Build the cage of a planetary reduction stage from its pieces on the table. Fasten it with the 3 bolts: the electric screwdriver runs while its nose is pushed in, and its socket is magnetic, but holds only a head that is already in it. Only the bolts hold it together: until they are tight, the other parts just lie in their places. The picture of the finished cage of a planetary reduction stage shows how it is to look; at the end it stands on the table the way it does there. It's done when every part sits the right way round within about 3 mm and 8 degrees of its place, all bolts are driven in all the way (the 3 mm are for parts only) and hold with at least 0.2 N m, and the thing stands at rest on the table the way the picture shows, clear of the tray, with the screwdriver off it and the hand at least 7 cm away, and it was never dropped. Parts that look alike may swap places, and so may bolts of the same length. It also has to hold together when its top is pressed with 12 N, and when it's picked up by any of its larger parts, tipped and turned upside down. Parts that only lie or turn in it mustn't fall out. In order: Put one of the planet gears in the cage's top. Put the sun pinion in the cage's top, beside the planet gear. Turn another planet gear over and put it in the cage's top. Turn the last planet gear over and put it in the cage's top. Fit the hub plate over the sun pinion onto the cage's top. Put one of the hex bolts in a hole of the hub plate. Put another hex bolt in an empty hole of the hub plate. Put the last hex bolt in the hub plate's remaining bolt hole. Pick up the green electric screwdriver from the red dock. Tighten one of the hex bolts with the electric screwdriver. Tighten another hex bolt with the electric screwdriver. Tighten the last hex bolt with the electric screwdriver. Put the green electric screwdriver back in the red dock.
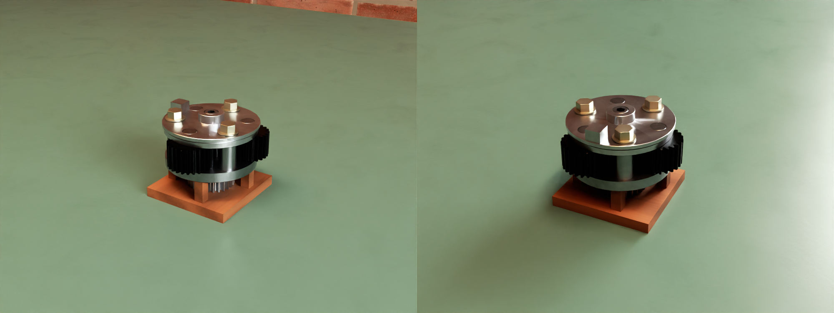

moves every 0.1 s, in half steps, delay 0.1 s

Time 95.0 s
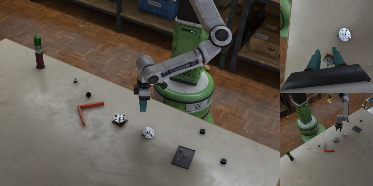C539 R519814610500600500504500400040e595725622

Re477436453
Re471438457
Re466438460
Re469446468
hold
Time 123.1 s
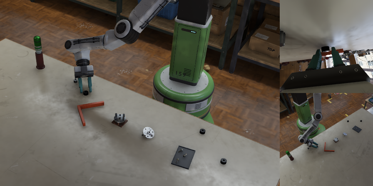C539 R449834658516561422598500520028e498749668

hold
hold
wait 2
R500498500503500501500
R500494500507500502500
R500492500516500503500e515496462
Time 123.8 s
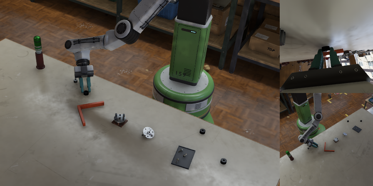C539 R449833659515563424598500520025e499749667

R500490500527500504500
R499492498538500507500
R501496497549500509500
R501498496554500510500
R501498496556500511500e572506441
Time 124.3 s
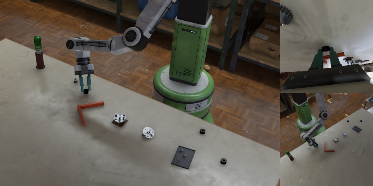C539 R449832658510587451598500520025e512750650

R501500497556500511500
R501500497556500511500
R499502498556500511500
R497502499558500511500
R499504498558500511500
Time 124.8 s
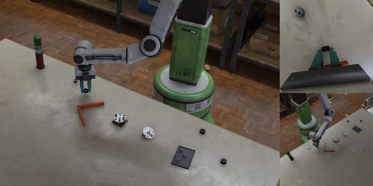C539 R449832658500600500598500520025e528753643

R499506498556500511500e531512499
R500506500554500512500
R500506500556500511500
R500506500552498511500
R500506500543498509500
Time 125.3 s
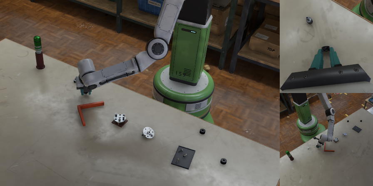C539 R449833657490588547598500520025e532755644

R501506502530500507500
R501504502516500503500
R501502502507500502500
hold
hold
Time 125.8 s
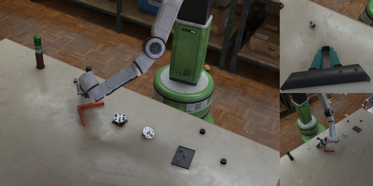C539 R449834657487579560598501521025e529755646

hold
R500500500
hold
R500500500
R500504500
R500506500
R501506502
R500500500
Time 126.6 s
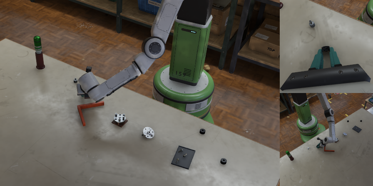C539 R449835657487579560598501521025e528755646

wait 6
R501500502500500500515
R501500502502500499510
hold
hold
hold
hold
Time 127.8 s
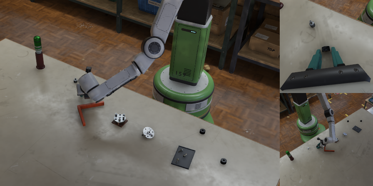C539 R449835657487579561598500521035e528755646

hold
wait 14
R500498500497500499500
R500498500491500499500
R499496503484500497500
R499494504473500494500
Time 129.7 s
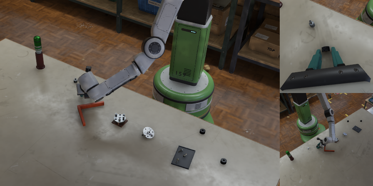C539 R449835658488582556598500521035e529755646

R499494503462500491500
R499494504453500492500
R498496507449500491500
R498498507446500490500
R498500507446502488500e466484492
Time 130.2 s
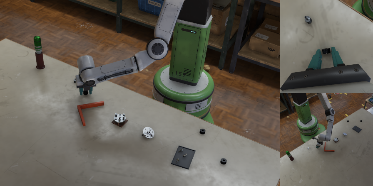C539 R449834659495597523598501521035e531755644

R498500507446500488500
R498500507448500487500
R500500506448500489500
R500500506448500489500
R499500504451500491500
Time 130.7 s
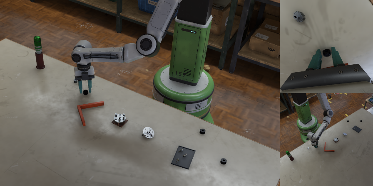C539 R448834661505597475598500520035e518752647

R499502503455500491500e439486538
R500502500462500493500
R500500500468500493500
R503502501477500495500
R500502500486500496500
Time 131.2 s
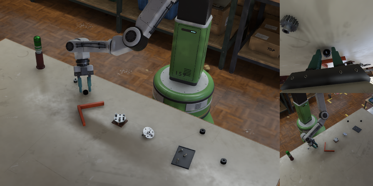C539 R448835661512582444598500520035e506749657

R500500500493500498500
hold
hold
hold
hold
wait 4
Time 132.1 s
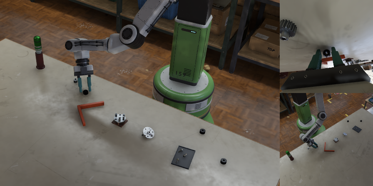C539 R448835661513579440598500520035e504749658

hold
hold
hold
hold
hold
hold
hold
hold
R500500500500500500465
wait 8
R500496500503500501500
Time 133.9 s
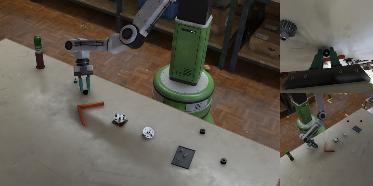C539 R448835661513579440598500520025e504749658

R500494500507500502500
R500492500518500505500
R501490502532500507500
R501492502545500509500
R500494500551500509500e562506451
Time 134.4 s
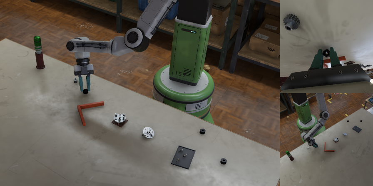C539 R448833661508592463598500520025e513751650

R499494498556500510500
R500494500556500511500
R501496502557500513500
R500496500557500513500
R499498498558500511500
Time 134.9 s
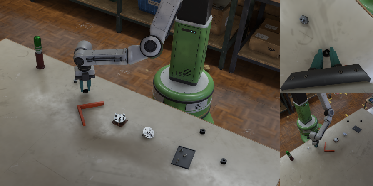C539 R448832661498600507598500520025e529754644

R501500497558500511500
R502500499556500511500e512506505
R501500497556500511500
R499500498556500511500
R500502500554500512500
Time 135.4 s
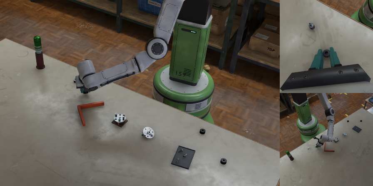C539 R448832661489583555598500520025e530756646

R500502500547500510500
R499502498538500507500
R500504500525498505500
R500504500511498503500
hold
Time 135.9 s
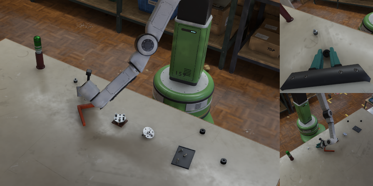C539 R448833660484562577598500521025e519752648

hold
R502500499500500500500
hold
hold
R500500500
R500502500
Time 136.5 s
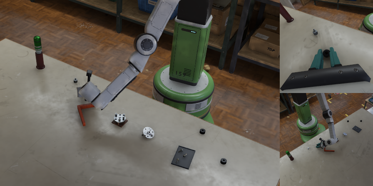C539 R448833660484562577598500521025e519752648

R499504498
R499506498
R500508500
R500500500
hold
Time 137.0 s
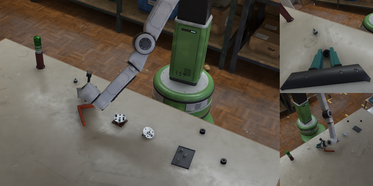C539 R448834660484561577598500521025e518751648

hold
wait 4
R500500500500500500514
R500500500500502500510
hold
R500500500500500500500
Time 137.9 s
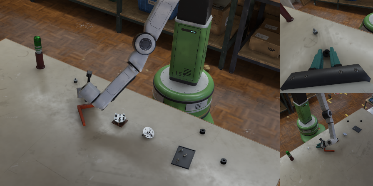C539 R448834660484562577598500520029e517751648

R500498500
hold
hold
hold
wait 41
R500500500496500499500
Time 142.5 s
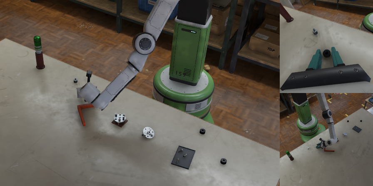C539 R448834660484562577598500520035e518751648

R500498500491500499500
R501498497482500495500
R501498497468500493500
R503500497458500493500
R503502495451500492500
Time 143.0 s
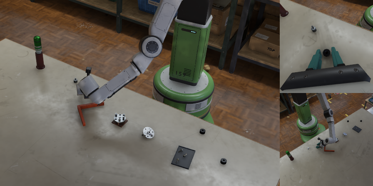C539 R449834659487577562598500520035e528755646

R500506494448500489500
R500506494446500490500
R500506494446500490500e500492487
R503506495448500489500
R501506496455500489500
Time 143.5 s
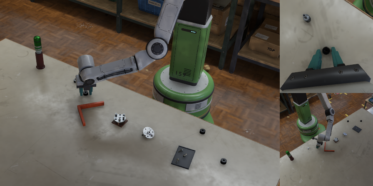C539 R449835658495598519598501520035e531755644

R499506498464500493500
R500504500477500495500
R502504499489500497500
hold
R500502500497500499500
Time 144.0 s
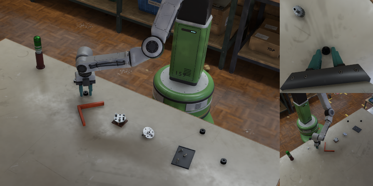C539 R449837657499600501598500520035e528754644

R500500500
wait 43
R500498500500500500465
hold
hold
R500500500
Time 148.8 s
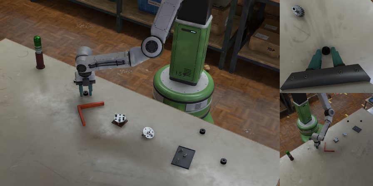C539 R449837657500600500598500520032e528754644

hold
hold
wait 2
R500498500
R502490499
R503478497500502500500
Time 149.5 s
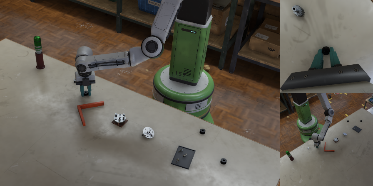C539 R449836657500600500598500520024e528754644

R507464489500506500500e514490479
R513454481500510500500
R521448468500516500500
R526446462502520499500
R528444457502522499500e531476459
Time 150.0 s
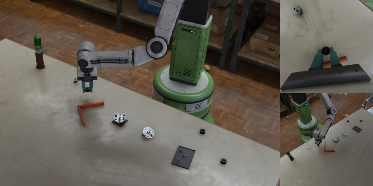C539 R453824651499600500600501509024e534751637

R528448455500524500500
R530454450500526500500
R534464447499528498500
R538476442499530498500
R539488439500530500500
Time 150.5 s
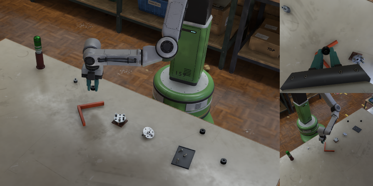C539 R462814638500600500599500485024e544745628

R539494437500532500500e539474471
R539498437500534500500
R538500435499534498500
R538504435500532500500
R538504435500532500500
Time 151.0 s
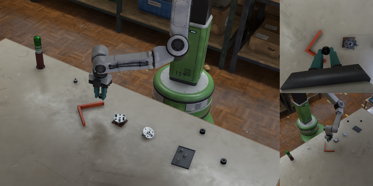C539 R472814621500600500590500456024e553739622

R539506437500532500500
R539510437500532500500e526478483
R539516439500532500500
R539518437500530500500
R537522444500528500500
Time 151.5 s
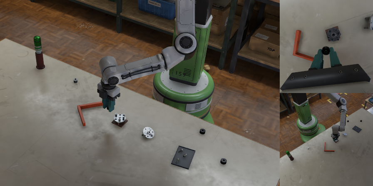C539 R482817605500600500574500433024e560734618

R532524454500524500500
R521526468498516501500
R512520484498510501500
R504514494
hold
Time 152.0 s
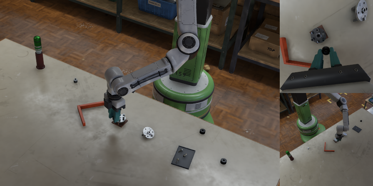C539 R487823598499600500564500423024e562735619

hold
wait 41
R503500501
R506500504
R512500511
R518500515
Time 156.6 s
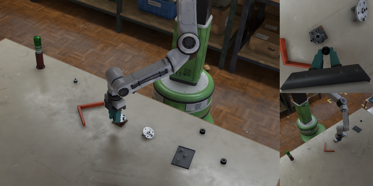C539 R488823598499600500564500423024e564735619

R523500520502500499500e523498501
R527500525
R526502523
R524504522
R518504515
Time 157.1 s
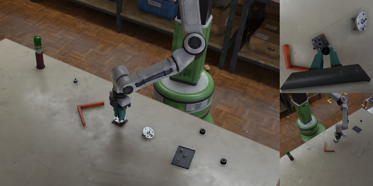C539 R494824604499600500564501423024e571736621

R509502510
R504502505
hold
hold
hold
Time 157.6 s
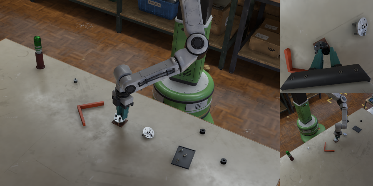C539 R496824606500600500564501423024e572736621

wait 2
R500500500
R503506501
R503508501
R500508500
hold
R500500500
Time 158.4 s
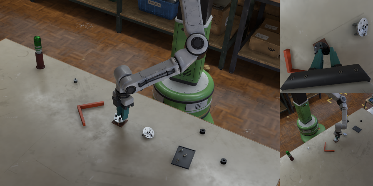C539 R496825606500600501564501423024e572737621

hold
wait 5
R498500501
R497500499498500501500
hold
hold
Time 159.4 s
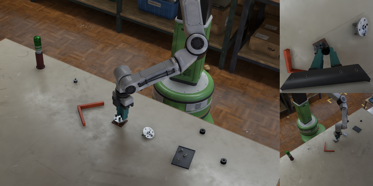C539 R496825605500600500564500423024e572737621

hold
R502500499
hold
R504500499
R503502501
hold
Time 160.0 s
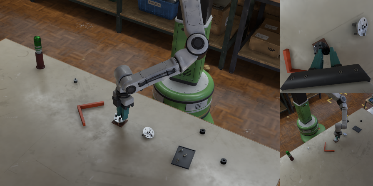C539 R496825605499600500564500423024e572737622

R501500504
hold
R499502504
hold
R497502503
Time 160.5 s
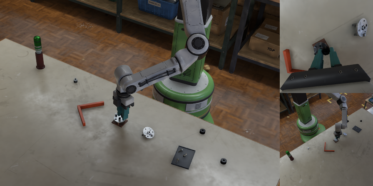C539 R496825606499600499564500423024e573737622

R497500503
R494500502
R496500499
hold
R499500498
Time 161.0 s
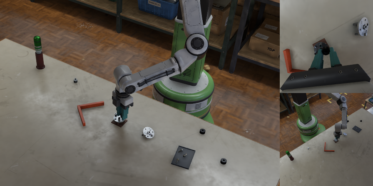C539 R496825606500600500564500423024e572737622

R499502498
R502502499
hold
hold
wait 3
Re504602597
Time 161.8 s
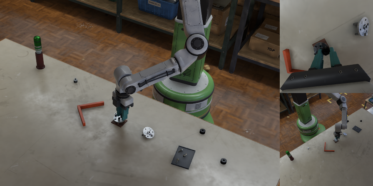C539 R496826606499600500564500423024e572737622

R502500499
R507502502
R508500498499498498500
hold
R500500500
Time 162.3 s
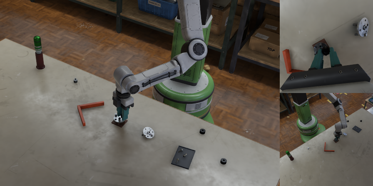C539 R496826605499600500564500423024e573750634

R500502500
R500504500
R500506500
R500508500
R500510500
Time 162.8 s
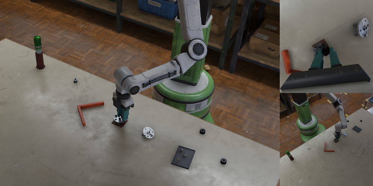C539 R496827605500600500564500424024e572750635

R500510500
R501510502
R501510502
R501510502
R500508500
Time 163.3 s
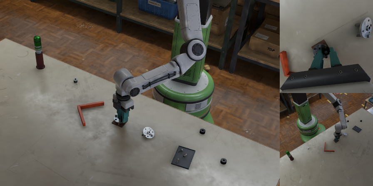C539 R496830606500600500564500424024e572751635

R500506500
R500506500
R500500500
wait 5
R500500500500500500514
R500500500500500500506
hold
hold
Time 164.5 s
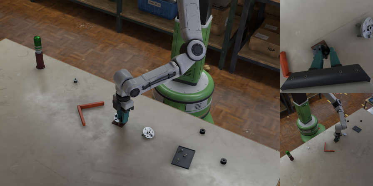C539 R496830606500600500564500423031e572751635

hold
hold
hold
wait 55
R500496500
R500490500
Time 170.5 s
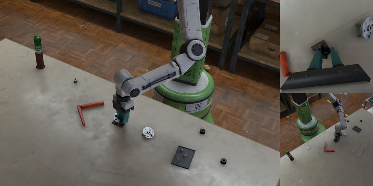C539 R496830606500600500564500423030e572751635

R498480501
R497468503
R493460511500496500493
R482462523500488500500
R466468538500480500500
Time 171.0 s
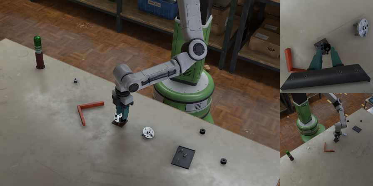C539 R495822608500600500567500426030e573750635

R449478558500470500500
R438486574500464500500
R434492582500460500500e449526525
R434496584500460500500
R434496584500460500500
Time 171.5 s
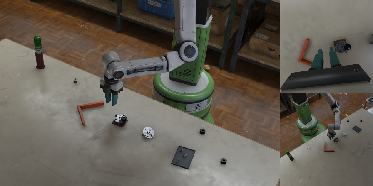C539 R479819626500600500587500451023e561756640

R435498586500460500500
R434500584500460500500
R434502582500460500500e439514532
R433506580500460500500
R431510581500460500500
